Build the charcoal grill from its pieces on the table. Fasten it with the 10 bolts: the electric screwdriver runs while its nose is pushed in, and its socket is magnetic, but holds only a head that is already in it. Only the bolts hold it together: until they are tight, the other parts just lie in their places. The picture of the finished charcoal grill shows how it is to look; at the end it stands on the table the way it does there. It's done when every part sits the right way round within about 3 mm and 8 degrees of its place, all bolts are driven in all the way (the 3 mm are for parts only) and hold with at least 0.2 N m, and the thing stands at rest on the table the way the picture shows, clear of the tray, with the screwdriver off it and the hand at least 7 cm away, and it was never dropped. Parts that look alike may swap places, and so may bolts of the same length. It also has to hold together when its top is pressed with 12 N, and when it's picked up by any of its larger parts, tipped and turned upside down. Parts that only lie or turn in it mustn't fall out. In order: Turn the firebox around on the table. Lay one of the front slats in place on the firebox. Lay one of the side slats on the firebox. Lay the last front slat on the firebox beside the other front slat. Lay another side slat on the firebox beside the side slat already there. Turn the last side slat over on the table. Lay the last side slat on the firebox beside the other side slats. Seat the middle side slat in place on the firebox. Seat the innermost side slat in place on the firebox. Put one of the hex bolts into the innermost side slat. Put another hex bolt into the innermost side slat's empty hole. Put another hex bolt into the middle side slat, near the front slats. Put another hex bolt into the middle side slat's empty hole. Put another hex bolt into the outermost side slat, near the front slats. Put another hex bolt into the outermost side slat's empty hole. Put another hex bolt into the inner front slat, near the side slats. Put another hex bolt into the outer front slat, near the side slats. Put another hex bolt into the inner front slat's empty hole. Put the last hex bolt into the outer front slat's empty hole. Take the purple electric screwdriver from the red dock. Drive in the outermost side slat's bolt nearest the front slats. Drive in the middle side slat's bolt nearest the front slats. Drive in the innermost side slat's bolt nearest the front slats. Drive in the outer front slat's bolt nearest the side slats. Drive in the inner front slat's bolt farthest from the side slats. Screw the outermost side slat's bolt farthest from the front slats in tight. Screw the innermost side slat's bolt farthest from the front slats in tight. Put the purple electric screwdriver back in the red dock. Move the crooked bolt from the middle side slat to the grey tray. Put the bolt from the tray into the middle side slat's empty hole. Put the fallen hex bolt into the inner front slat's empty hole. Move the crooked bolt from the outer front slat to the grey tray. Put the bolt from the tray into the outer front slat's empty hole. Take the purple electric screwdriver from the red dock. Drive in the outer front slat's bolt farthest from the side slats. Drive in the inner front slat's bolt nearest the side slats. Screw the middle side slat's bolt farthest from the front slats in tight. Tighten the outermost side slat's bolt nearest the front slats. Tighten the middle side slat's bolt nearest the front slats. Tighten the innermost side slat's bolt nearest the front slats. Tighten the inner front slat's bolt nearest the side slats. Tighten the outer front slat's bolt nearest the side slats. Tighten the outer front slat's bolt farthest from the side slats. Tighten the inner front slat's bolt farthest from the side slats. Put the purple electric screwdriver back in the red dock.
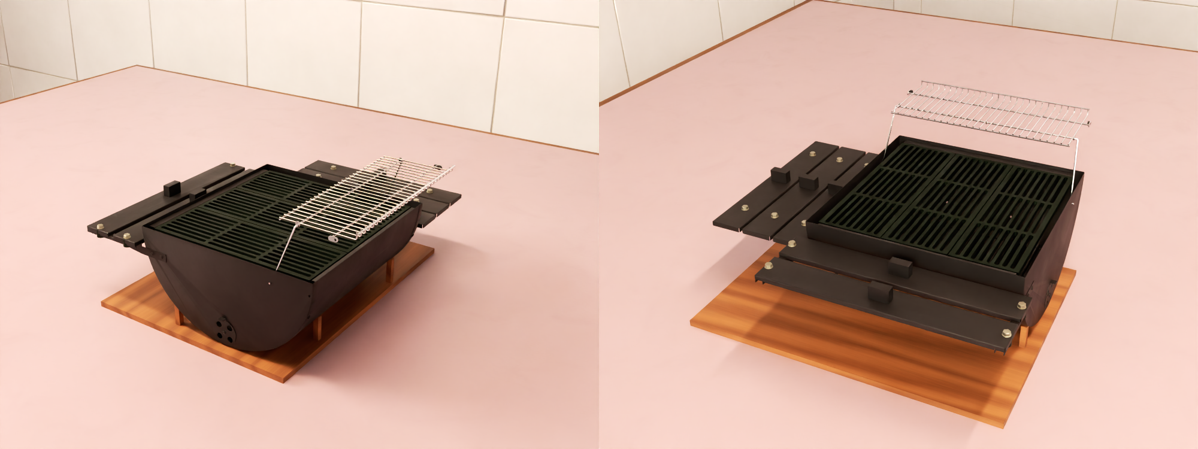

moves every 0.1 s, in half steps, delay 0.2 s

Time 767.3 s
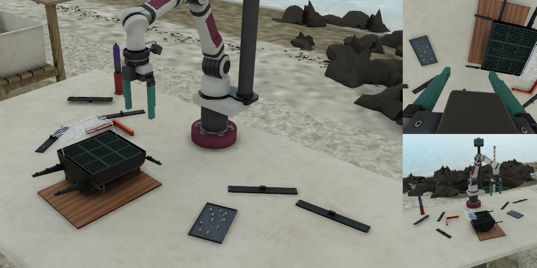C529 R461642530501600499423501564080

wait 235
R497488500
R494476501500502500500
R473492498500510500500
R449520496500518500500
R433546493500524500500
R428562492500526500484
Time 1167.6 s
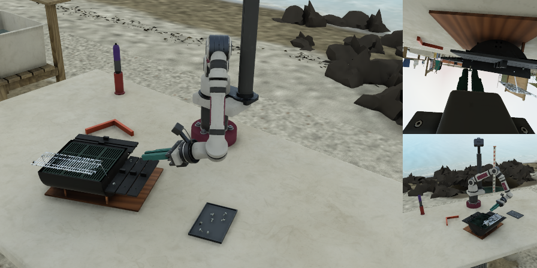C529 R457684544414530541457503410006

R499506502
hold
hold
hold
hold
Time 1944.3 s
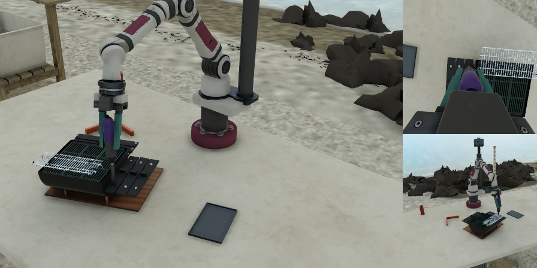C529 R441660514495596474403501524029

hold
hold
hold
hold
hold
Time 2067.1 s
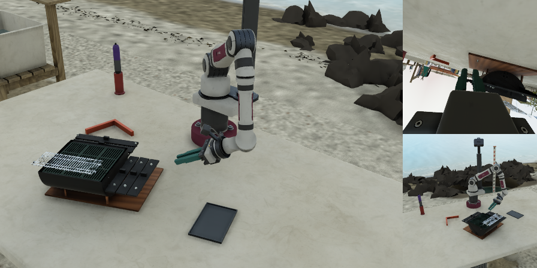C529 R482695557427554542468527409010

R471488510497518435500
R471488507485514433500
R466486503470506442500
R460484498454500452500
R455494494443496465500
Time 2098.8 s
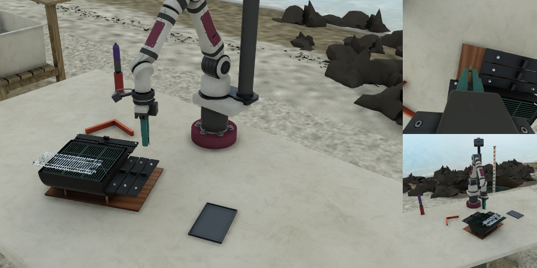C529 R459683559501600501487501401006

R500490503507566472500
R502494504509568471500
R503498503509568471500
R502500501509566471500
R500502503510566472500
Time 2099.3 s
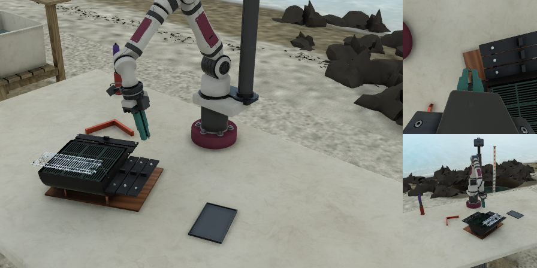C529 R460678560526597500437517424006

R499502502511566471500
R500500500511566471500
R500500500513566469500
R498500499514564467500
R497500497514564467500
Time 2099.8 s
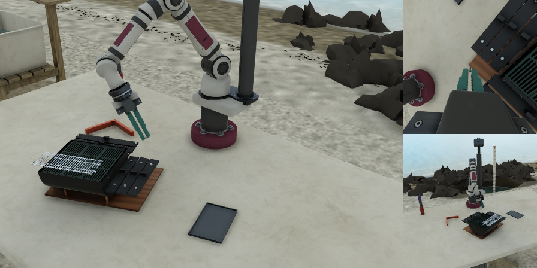C529 R460678560547587486413543475006

R497500497515564466500
R496500499514562465500
R496498499514562462500
R496498499514562462500
R494498498515562460500
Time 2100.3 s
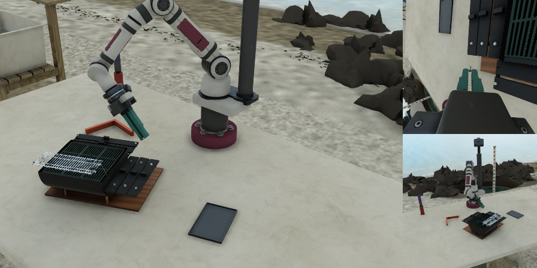C529 R459678559559573465433568531006

R494500498513560459500
R493500496512560458500
R491498498512558458500
R491498498510558456500
R490500499510558454500
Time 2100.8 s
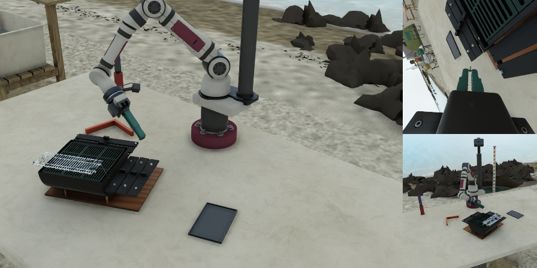C529 R457677559556557440490577563006

R488500498510556454500
R488498498507556454500
R488500498506556453500
R487500500503554450500
R486500501500554450500
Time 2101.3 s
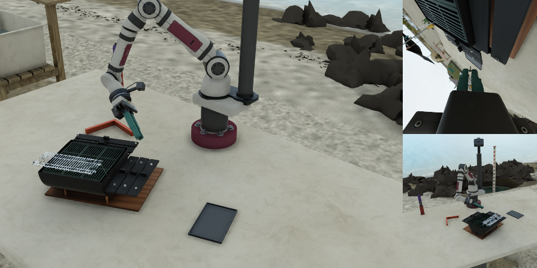C529 R454677558539542418554561557006

R486502501497554451500
R484504500497554451500
R484508500495552449500
R483514502496550452500
R486522501496542461500
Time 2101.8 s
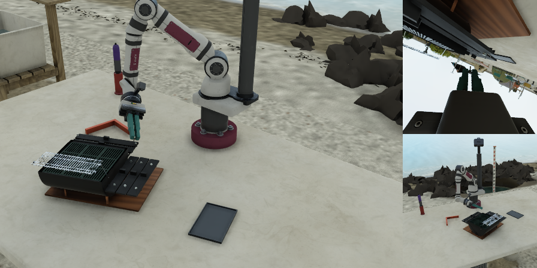C529 R450678558510529405595525518006

R491526498499526476500
R495524496501512490500
hold
R501504498500500500500
hold
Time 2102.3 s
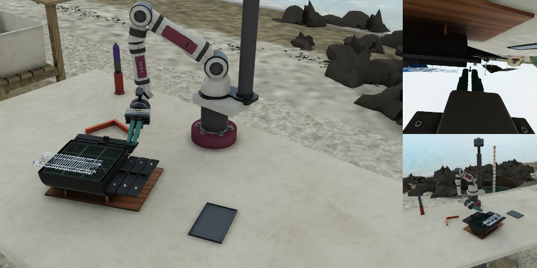C529 R447684558492527404600501492006

R500500500
hold
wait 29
R500502500497500500500
R500504500493500499500
R497504500494500501500
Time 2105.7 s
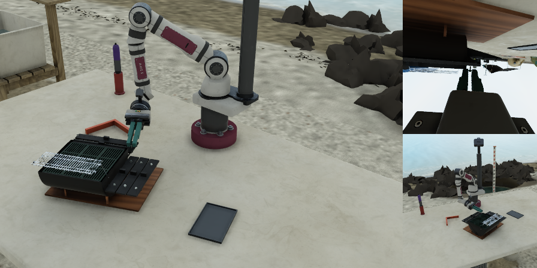C529 R447684558492526404600501492006

hold
R500502500
R500504500
R500504500
R500504500
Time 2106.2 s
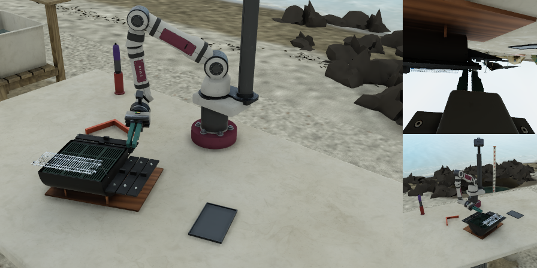C529 R447685558492524403600501492006

R500504500
R500504500
hold
hold
hold
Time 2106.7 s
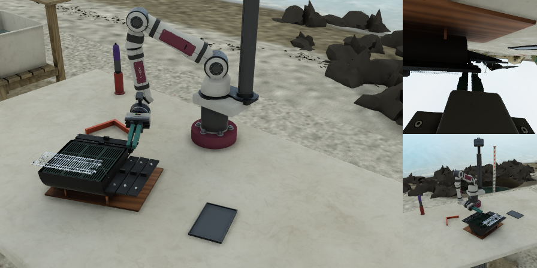C529 R447686558492524403600501492006

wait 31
R500502500
hold
hold
R500502500
R500504500
hold
hold
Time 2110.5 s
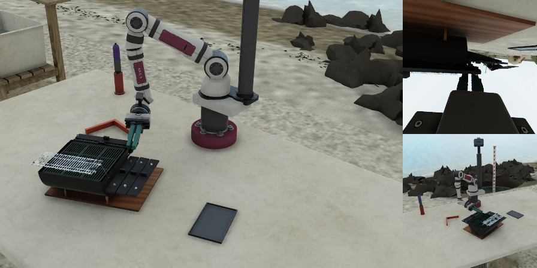C529 R447686558492524403600501492006

hold
hold
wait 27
R498502499500500500503
hold
R498500499502502501513
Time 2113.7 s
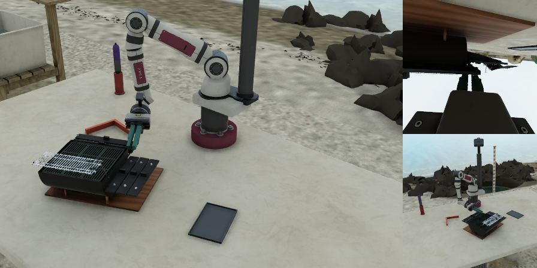C529 R447686558493523403600501492006

R500498500
R500496500500500500500
R500496500
R500496500
hold
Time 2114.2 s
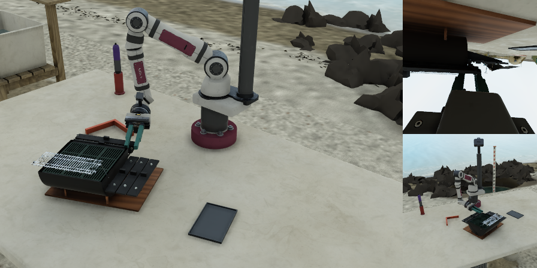C529 R447686558492524403600501492019

hold
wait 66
R499492502502498501500
R496476502502494504500
R488468505501482511500
R474472510502462523500
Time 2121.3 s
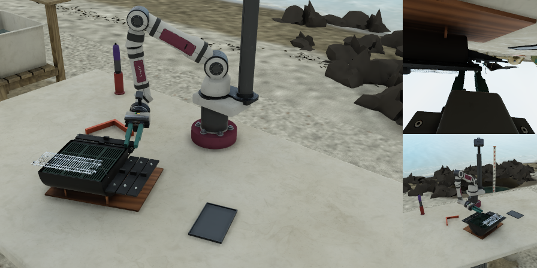C529 R446683558494524403600502494019

R462480515507446532500
R455488520511438537500
R454494521514438540497
R452500520517440542509
R449502520518442544500
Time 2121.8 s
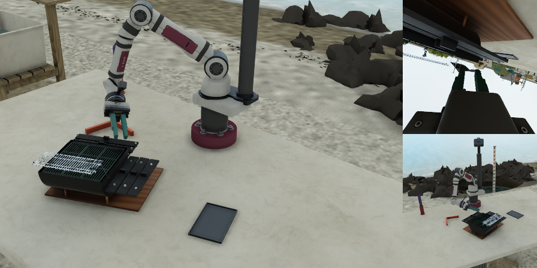C529 R437678562531535411587528541019

R447502523520444545497
R445502525521446546500
R443502525524446549500
R441504524527448549497
R438502524529452550500
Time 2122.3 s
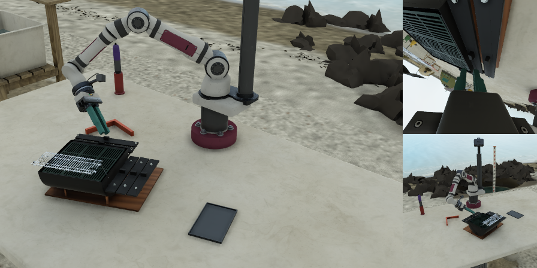C529 R422679568549567444537542582013

R436502527529454553500
R433500527529456556500
R431498526532458555500
R434498523532462555500
R443504518526470547500
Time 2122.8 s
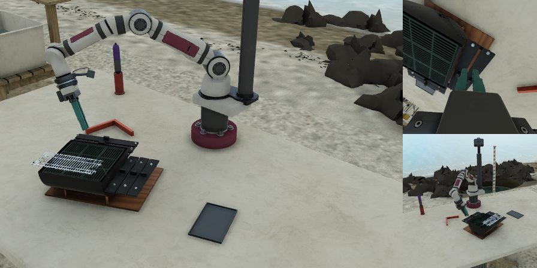C529 R405679576525595483483522596010

R461510512517480533500
R479512506510488519500
hold
R498504499
hold
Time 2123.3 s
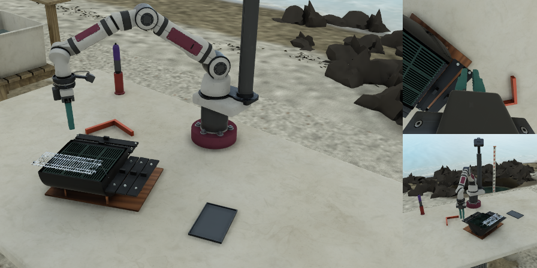C529 R396681579501600499464502593010

hold
R502500501
hold
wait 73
R504506501500504500500
R510512503500512500500
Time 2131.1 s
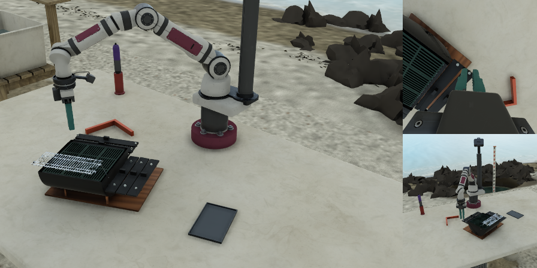C529 R396681579501600499464501593010

R516520506502518501500
R519526508500520500500
R516526506500516500500
R507520504
R502512501
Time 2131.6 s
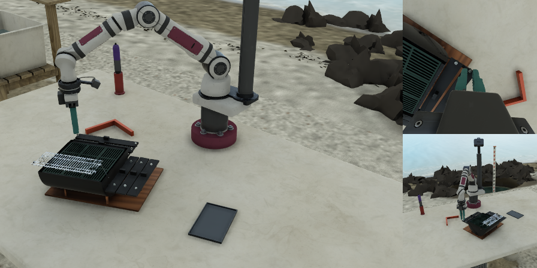C529 R400686580500600499477501597010

R500508500
hold
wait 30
R500498500
R500500500
R500502500
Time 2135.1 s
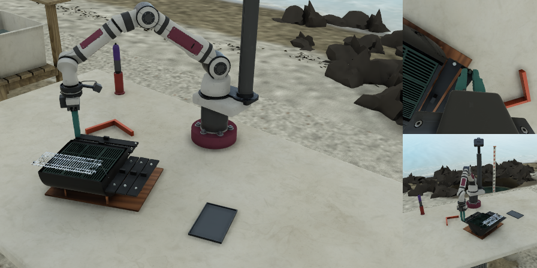C529 R400688580500600499478501597010

R500504500500500500497
hold
hold
hold
hold
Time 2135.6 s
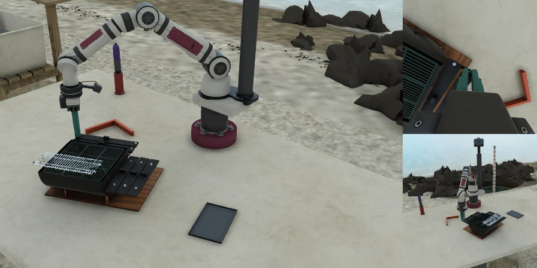C529 R400688580500600499478501597006

hold
R500500500500500500496
hold
hold
R500500500500500500509
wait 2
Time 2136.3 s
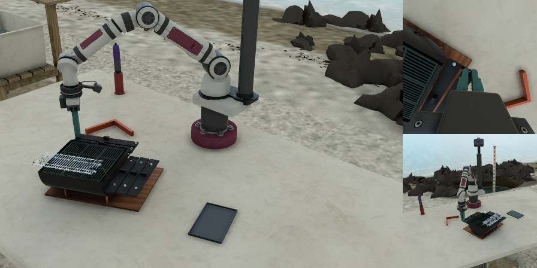C529 R400688580500600499478501597006

hold
hold
hold
hold
hold
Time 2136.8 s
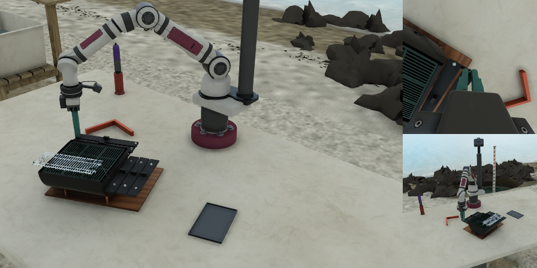C529 R400688580500600499478501597007

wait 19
R500498500
R500496500
R499494502
R497496500
R498494499
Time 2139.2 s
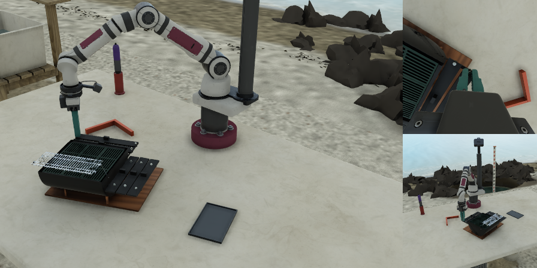C529 R400688580500600499478501597007

R498494499
hold
hold
hold
hold
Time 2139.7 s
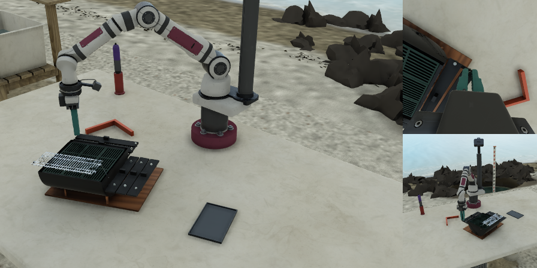C529 R399687580500600499478501597007

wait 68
R500496500
R500482500
R504466498500498500500
R521450487504484501500
R543444473509464502500
R564462460515446504500
R578486450517434504500
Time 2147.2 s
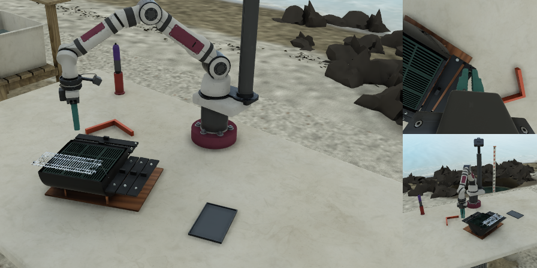C529 R402678578499600501470499595007

R584500445517430504500
R587506445517428504500
R586510447516428503500
R586510444516426503500
R583510444516426503500
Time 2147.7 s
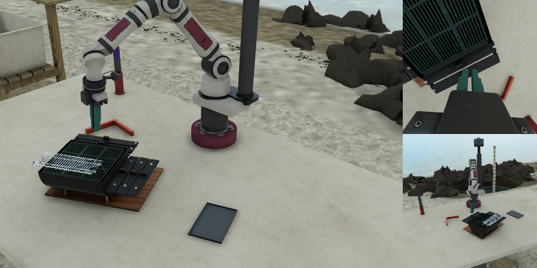C529 R421676567489599512426484565007

R582510446516426503500
R580510444515428504500
R581510443515428504500
R583510441516426506500
R584510443516426506500
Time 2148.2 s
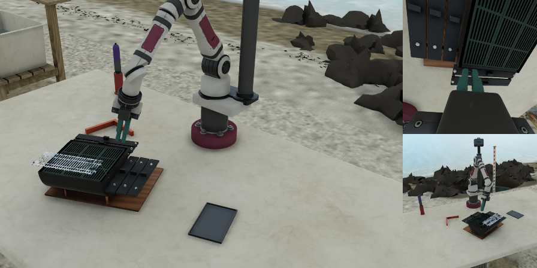C529 R445678552473595515404473496007

R583510444515426504500
R581510443515426504500
R580510442516428506500
R581510440516428506500
R582510438516426506500
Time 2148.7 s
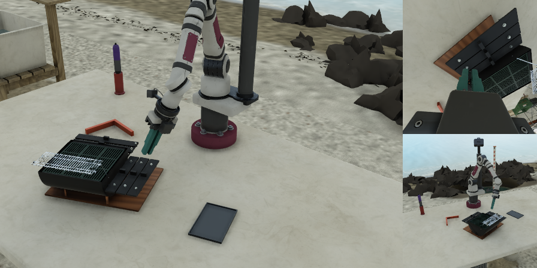C529 R466680537459591506430473433007

R584510440515426507500
R584510440515426507500
R582510438514426509500
R581510440514426509500
R584512440515426510500
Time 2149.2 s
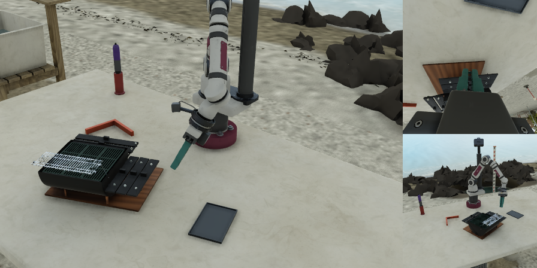C529 R487683522453588490489483402007

R585524441514426512500
R580536444512430510500
R567550454509442508500
R549562466506458505500
R531570479503474503500
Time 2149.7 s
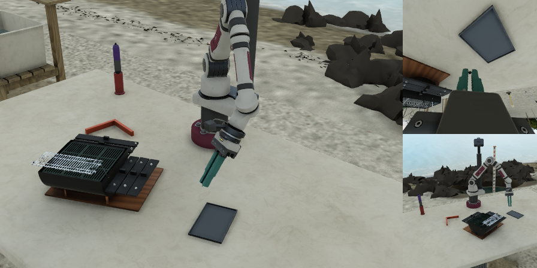C529 R508689507456585472551498414007

R516570490503486500500
R507556498
R503540500
R502526501
R500518500
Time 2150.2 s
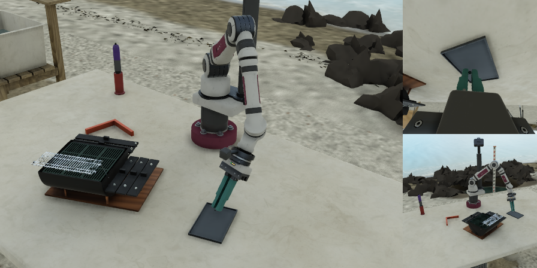C529 R513704503459585468564502423007

R500512500
R500508500
hold
hold
hold
